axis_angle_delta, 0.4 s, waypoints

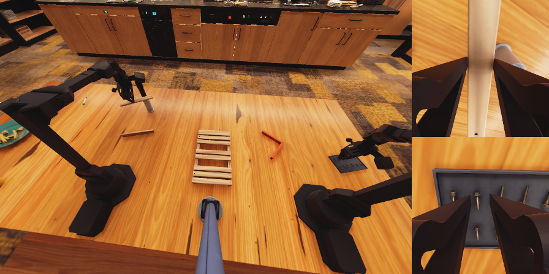R 314 -653 27, 1 0 -100, 35 -94 0, 17. L 481 478 163, 13 0 -99, 89 43 12, 22. Camera -87 8 659, 58 6 -81, 11 -99 0

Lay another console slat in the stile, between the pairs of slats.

right position: 0.0 0.0 0.0; gripper: 1.7
left position: 0.7 -15.4 -2.0; rotation: -0.08 0.45 -0.89 8.2; gripper: 2.1
